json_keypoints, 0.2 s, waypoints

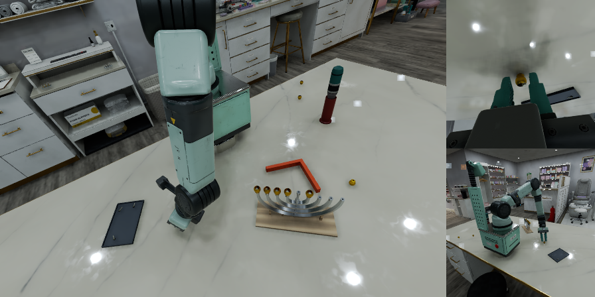R 276 -284 789, -43 -30 -85, 58 -82 0, 26. Camera 637 -253 1330, -67 29 -68, 51 84 -15
{"arm": {"points": [327.4, -247.9, 890.9, 262.5, -264.9, 788.7, 289.2, -302.7, 788.5]}}

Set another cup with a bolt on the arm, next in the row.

{"arm": {"points": [325.6, -249.3, 888.9, 260.7, -266.2, 786.7, 287.4, -304.1, 786.5]}}
